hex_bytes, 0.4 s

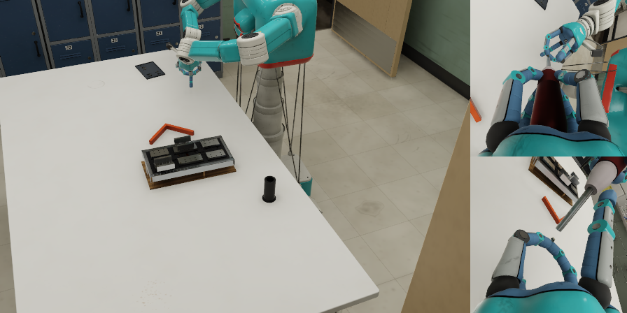R -188 1099 1994, -1 44 -90, -100 0 1, 0, tips 0 -3 111, 87 0 116, 0 4 111, -87 0 116. L -179 1001 1894, -5 67 74, -20 -73 65, 26, tips 0 21 122, 20 0 122, 0 -19 122, -19 0 122. Base. Camera 1233, 0 61 79, 100 -1 0

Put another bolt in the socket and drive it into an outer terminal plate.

8667ED8258277E1810FFF8007F180B8228007E180080D80D7DE8007E1800800800800800800E8D800800800800800800800800800800800800800800800
